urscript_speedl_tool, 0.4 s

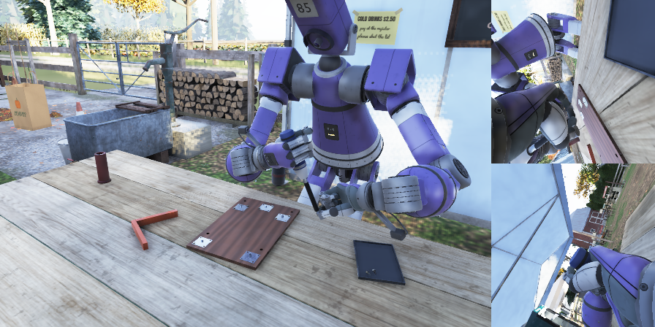R 165 211 751, 91 -41 3, -1 -8 -100, 0, tips 35 64 103, 20 38 68, 6 37 68, -9 33 62. L 170 406 736, -87 46 15, -22 -9 -97, 0, tips 19 -41 106, 20 -54 107, 7 -44 63, -10 -43 56. Base. Camera 498, 0 35 94, 100 0 0

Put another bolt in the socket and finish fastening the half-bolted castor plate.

speedl(in_tool([0.000, 0.000, 0.000, 0.00, 0.00, 0.00]), a=5) # right
rq_move(255) # right
set_thumb([0.000, 0.000, 0.000]) # right
set_index([0.000, 0.000, 0.000]) # right
set_middle([0.000, 0.000, 0.000]) # right
set_ring([0.000, 0.000, 0.000]) # right
speedl(in_tool([-0.015, 0.004, 0.004, 0.00, 0.00, 0.00]), a=5) # left
rq_move(255) # left
set_thumb([0.000, 0.000, 0.000]) # left
set_index([0.000, 0.000, 0.000]) # left
set_middle([0.000, -0.002, -0.002]) # left
set_ring([0.000, 0.000, 0.000]) # left
set_base([0.000, 0.000, 0.000])
